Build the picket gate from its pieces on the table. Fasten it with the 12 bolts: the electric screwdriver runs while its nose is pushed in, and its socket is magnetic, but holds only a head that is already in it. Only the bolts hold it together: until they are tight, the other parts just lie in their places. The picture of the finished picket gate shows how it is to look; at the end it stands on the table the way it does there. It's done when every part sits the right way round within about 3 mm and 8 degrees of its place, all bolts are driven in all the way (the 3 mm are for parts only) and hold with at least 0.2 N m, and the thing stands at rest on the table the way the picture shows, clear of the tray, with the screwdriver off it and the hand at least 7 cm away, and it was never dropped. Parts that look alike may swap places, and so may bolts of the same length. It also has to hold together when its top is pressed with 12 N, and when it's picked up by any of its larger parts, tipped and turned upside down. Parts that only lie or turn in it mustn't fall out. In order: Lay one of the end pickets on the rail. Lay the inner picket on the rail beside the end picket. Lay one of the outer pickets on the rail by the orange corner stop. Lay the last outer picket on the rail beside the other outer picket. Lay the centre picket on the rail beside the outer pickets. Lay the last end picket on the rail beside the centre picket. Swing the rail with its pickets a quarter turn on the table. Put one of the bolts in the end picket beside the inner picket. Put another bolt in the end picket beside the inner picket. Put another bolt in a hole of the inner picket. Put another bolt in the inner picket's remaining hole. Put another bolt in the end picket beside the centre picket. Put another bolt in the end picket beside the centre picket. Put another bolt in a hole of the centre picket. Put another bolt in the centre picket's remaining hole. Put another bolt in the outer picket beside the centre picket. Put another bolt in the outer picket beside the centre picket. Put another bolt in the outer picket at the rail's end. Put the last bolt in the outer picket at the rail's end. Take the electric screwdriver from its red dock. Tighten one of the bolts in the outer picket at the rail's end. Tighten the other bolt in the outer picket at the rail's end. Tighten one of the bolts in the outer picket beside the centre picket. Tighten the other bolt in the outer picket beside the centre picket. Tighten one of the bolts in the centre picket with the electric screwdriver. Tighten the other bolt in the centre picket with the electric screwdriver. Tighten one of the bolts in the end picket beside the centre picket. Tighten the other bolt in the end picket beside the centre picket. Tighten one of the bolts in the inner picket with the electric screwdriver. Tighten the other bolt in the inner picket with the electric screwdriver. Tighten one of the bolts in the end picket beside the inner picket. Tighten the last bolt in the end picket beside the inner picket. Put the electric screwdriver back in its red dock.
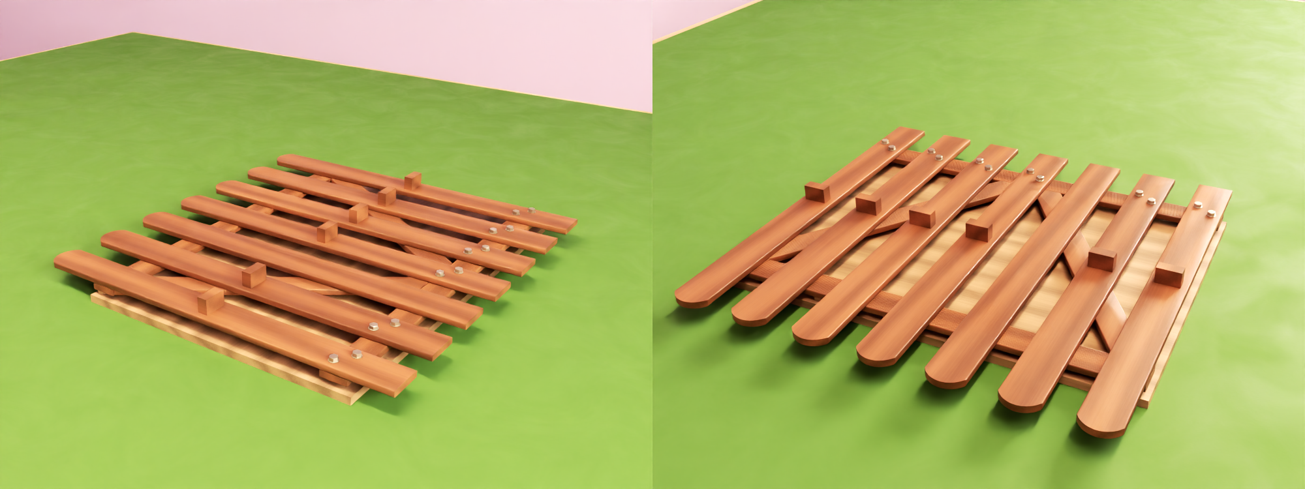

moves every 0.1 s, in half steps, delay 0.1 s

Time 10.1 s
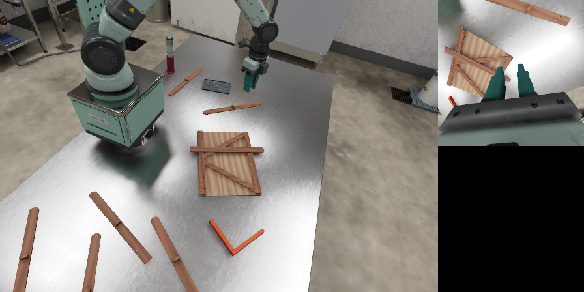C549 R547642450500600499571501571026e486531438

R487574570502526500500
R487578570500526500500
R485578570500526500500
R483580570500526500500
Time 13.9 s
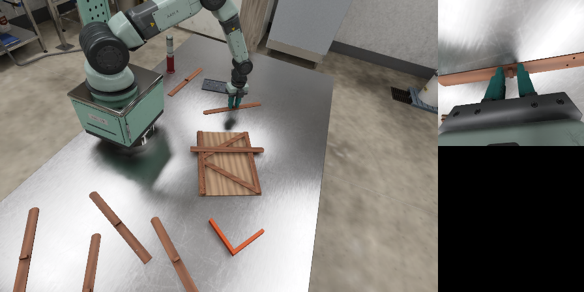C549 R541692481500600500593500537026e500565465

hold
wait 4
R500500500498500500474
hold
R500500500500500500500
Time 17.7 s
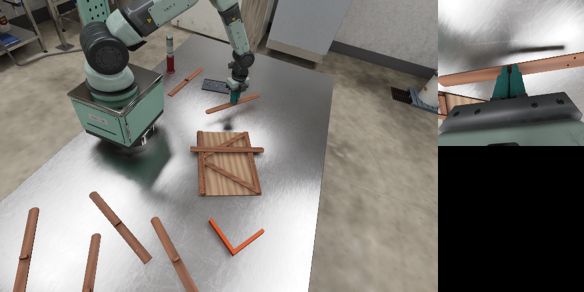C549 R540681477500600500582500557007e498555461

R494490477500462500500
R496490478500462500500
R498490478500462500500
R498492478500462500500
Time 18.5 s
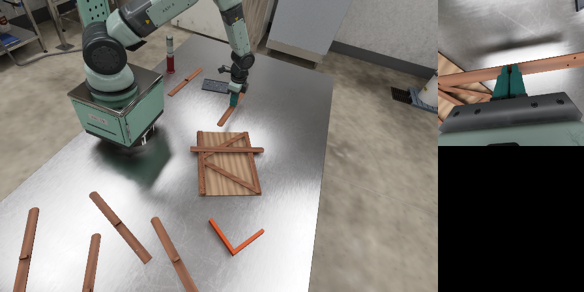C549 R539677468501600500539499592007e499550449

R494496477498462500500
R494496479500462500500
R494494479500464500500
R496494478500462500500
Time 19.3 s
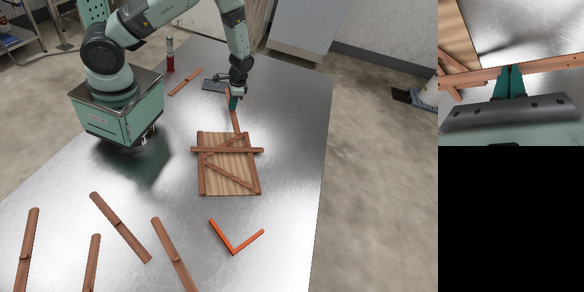C549 R536676459501600500484500599007e500547438

R496496476500462500500
R498498476500462500500
R496500478500462500500
R494500479500464500500
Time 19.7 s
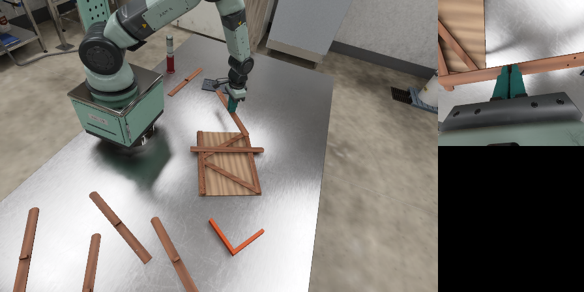C549 R536675454500600501457500590007e501546433

R494500479500464500500
R494500477500462500500
R494500479500462500500
R494500479500464500500
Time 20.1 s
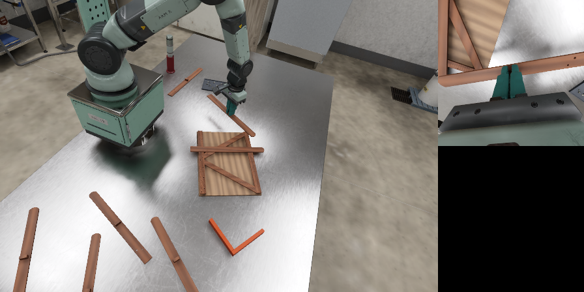C549 R534675449500600501434500576007e501545427

R496500478498462500500
R496502478500462500500
R494502479500462500500
R494504477500462500500
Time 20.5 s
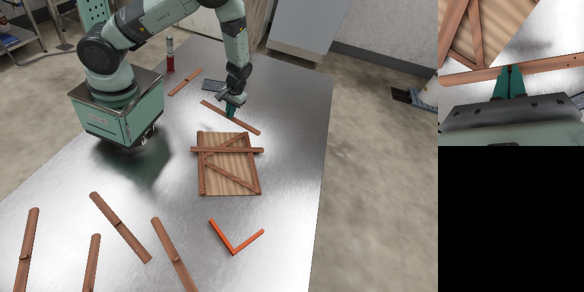C549 R533675445500600501416500555007e501545422

R494504477500462500500
R496506478500464500500e503506466
R496506478500464500500
R494508477500462500500
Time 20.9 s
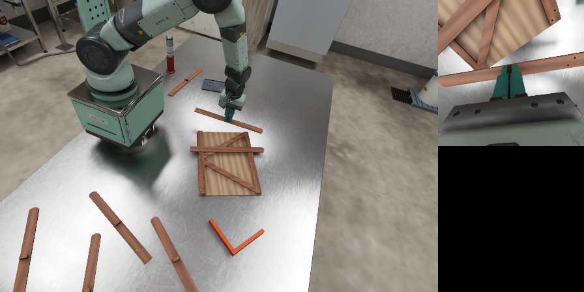C549 R532676440500600500405500530007e502546415

R494508479500462500500
R496510480500464500500
R496514482500466500500
R496522484500474500500
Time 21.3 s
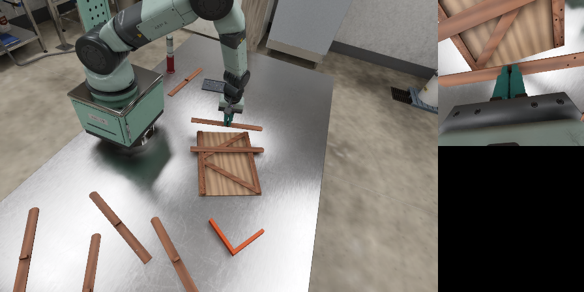C549 R531678435500600500400500503007e502548410

R499526488500482500500
R499526494500490500500
R500522498
R500514500
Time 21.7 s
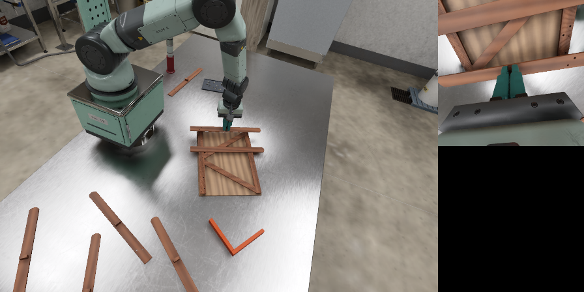C549 R531684434500600501400500491007e504551408

hold
hold
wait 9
R502504500
R502510498
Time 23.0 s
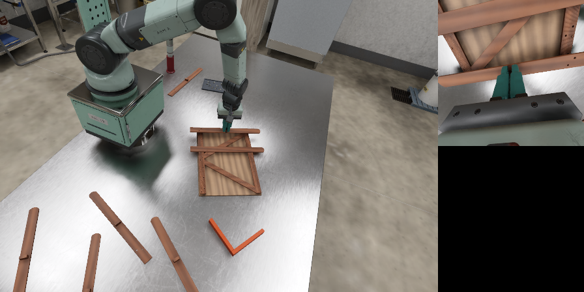C549 R531685433500600501400500491007e505553409

R502514498
R500514500
R500512500
R500512500
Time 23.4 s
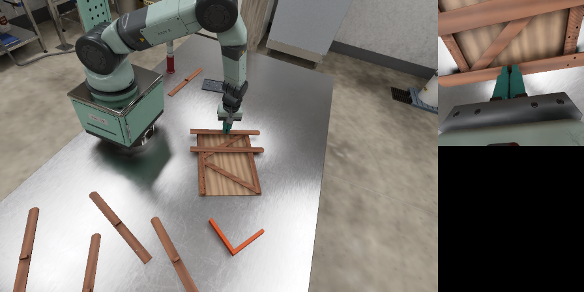C549 R531687433500600501400500491007e506554409

R500510500
R500510502
hold
hold
R500508502
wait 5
Re504502518
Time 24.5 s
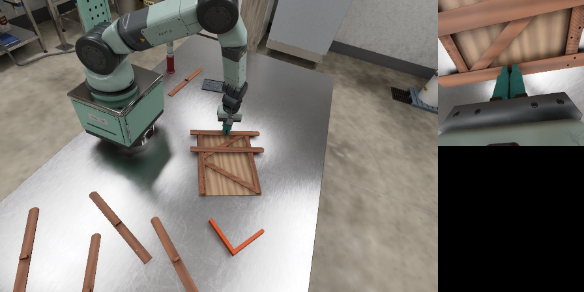C549 R531688433500600500400500491007e507555410

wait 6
R500506502
R500502502
R500500502500500500519
hold
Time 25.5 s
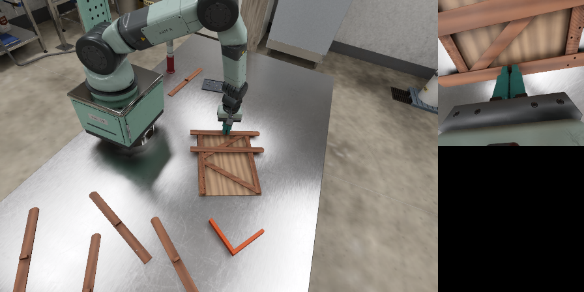C549 R531688433500600500400500491007e507555411

hold
hold
hold
hold
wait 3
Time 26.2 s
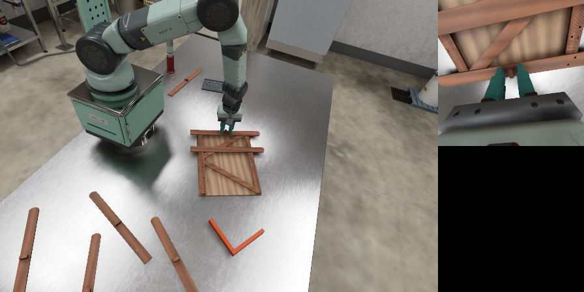C549 R531688433500600500400500491026e507555412

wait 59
R500498500
R500490500
R500478500500498500500
R495470509500496500500
R488466523500494500500
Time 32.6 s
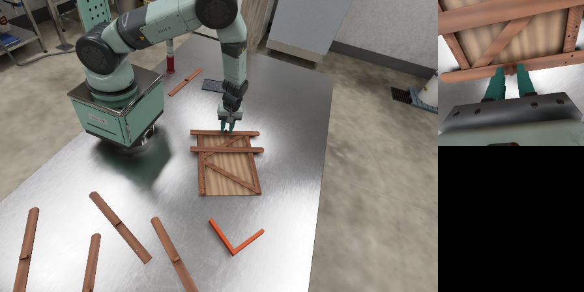C549 R531685433500600500400500490026e506553411

R475466549500486500500
R461468570500478500500
R452474587500474500500
R451478593500472500500
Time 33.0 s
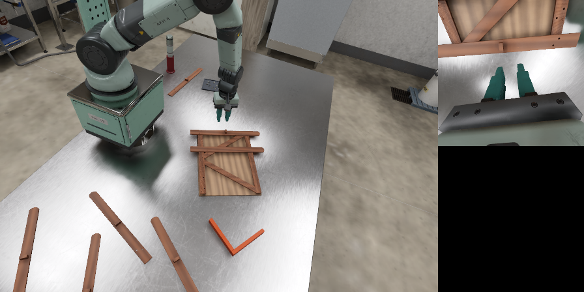C549 R525678445500600500402500479026e502547416

R453482593500472500500
R453484595500470500500
R451488593500470502500
R449490593500470502500
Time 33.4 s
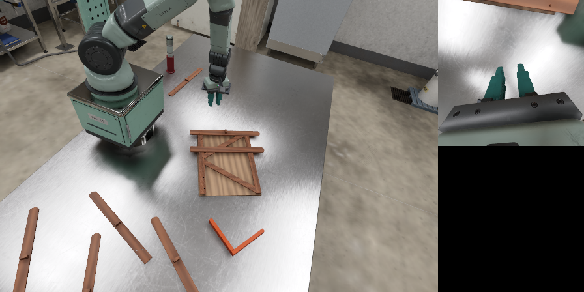C549 R515675465500600500409500458026e499543431

R449492593500472500500
R445492598500472500500
R445494596500470500500
R449496591500472500500
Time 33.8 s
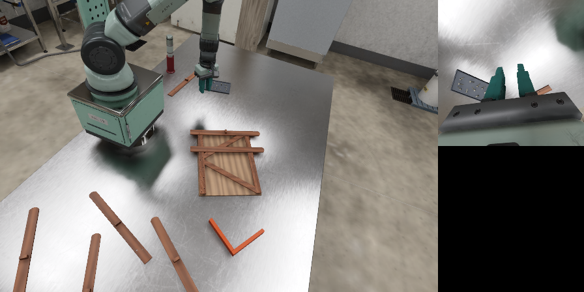C549 R504673485500600500420500440026e496543444

R447498596502470500500
R447500598500470500500
R449502597500472500500
R449506595500472500500
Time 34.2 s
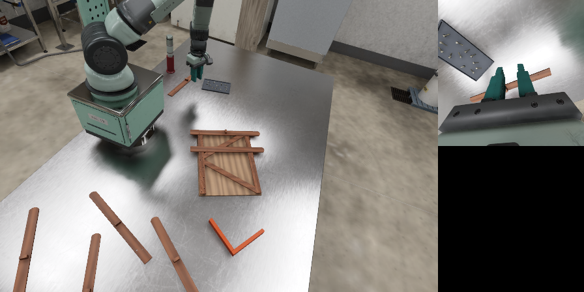C549 R492672505500600500435500424026e493546457

R452510587500472500500
R454516583502474500500
R464524564502480500500
R474528545500486500500
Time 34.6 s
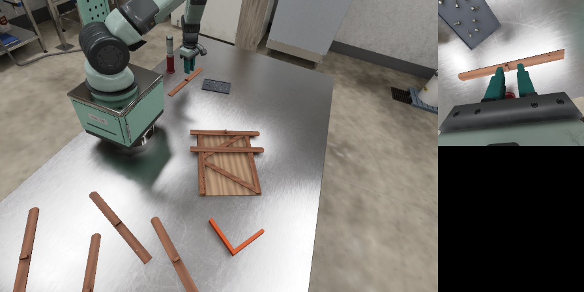C549 R483675523500600500450500413026e491553469

R486526523e502530522
R495522507
R500514500
hold
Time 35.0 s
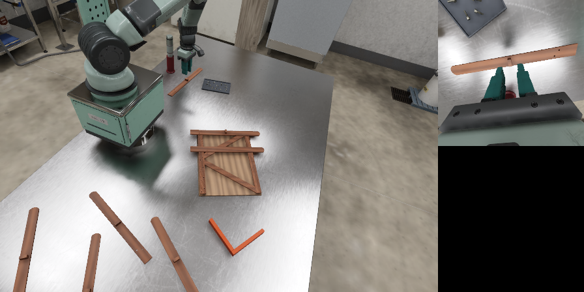C549 R480680527500600500454500411026e490559475

hold
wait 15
R500506500
R502514500
R502528502
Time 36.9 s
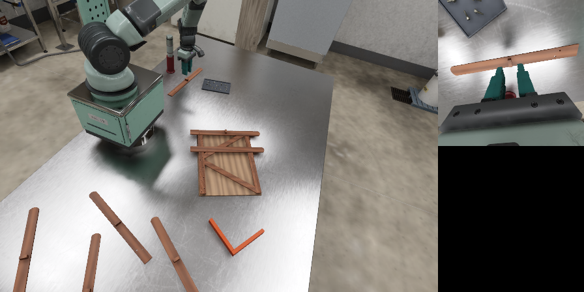C549 R480681527500600500454500411026e490560475

R500538504
R500540502
R498538502
R500526500
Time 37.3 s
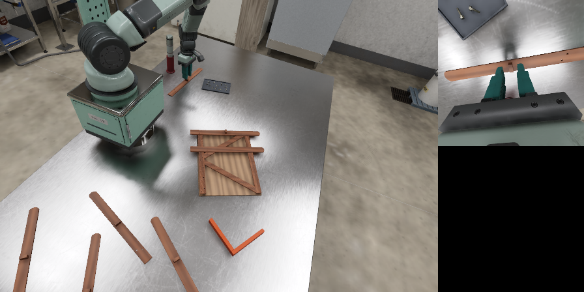C549 R480688528500600500454500411026e491565478

R500516500
R500508500
hold
hold
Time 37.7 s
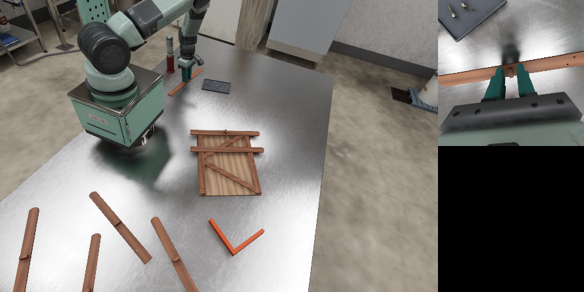C549 R480692528500600500454500411026e491568480

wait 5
R500500500500498500474
hold
hold
hold
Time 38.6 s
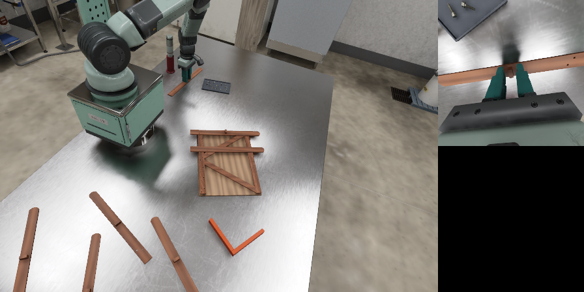C549 R480692528500600500454500411016e491568480

hold
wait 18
R500494500
R502486500
R502476500
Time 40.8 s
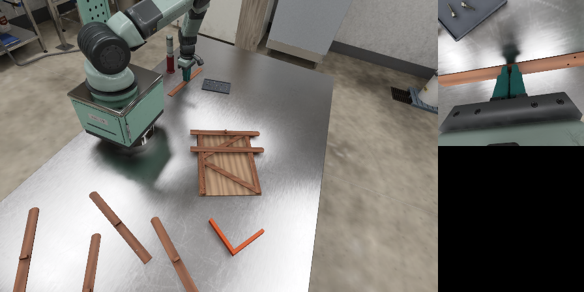C549 R480692528500600500454500411007e491567480

R502468496500502500500
R506464483500506500500
R521464464500512500500
R530466441500516502500
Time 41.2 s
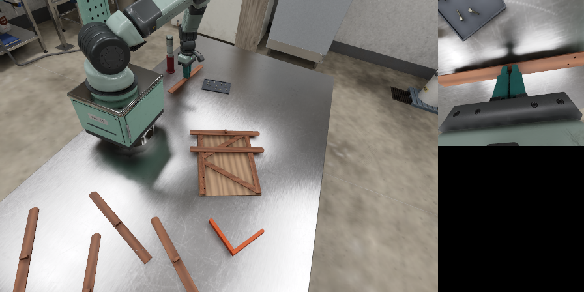C549 R481685526500600500453500412007e491562477

R538470422500520500500
R542476413500524500500
R547480405500526500500
R549486403500526500500
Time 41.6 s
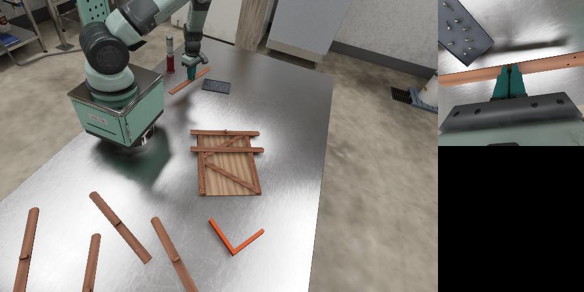C549 R488679512500600501441501419007e493553466

R547488407498526500500
R547490407498526500500
R547490405500526500500
R545492405500526500500
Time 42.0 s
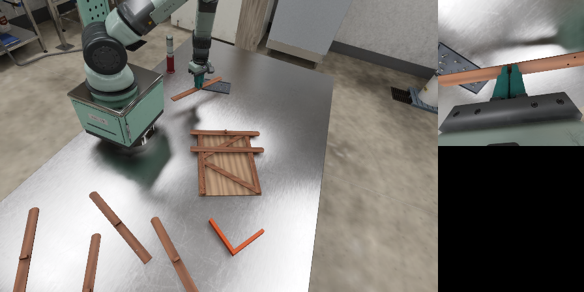C549 R498676491500600500426500432007e495546453

R545494403498526500500
R545498403498524500500
R547500405500524500500
R549500405500526500500
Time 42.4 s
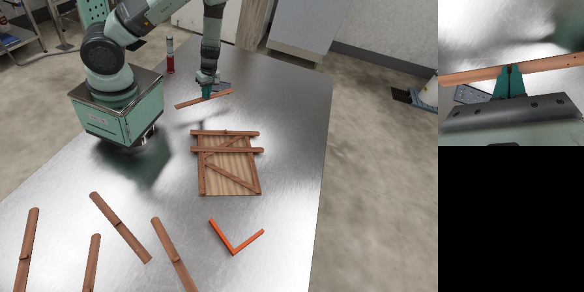C549 R508675471500600500415500447007e497542439

R545502407500526500500
R545504405500526500500
R547506405500526500500
R547506405500526500500
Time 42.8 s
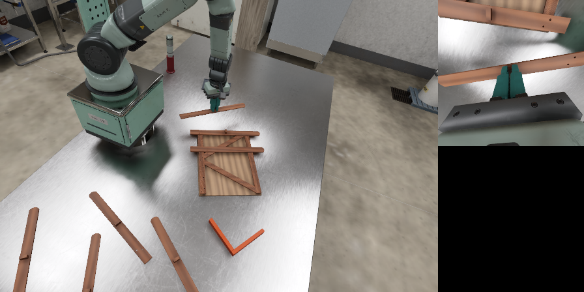C549 R518676451500600500407500464007e499542423

R545508407500526500500
R543514411500524500500
R540518420498522500500
R530520439498516498500
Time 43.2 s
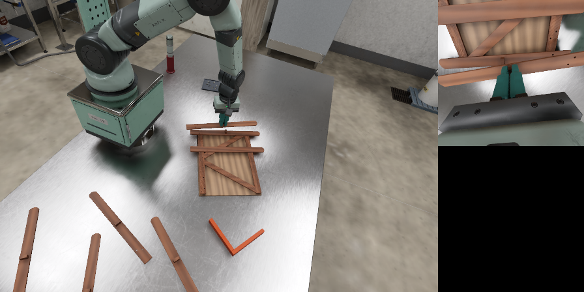C549 R527678432500600501402500482007e500546407

R520524460500510498500
R510526479500506500500
R503524492
R500518498
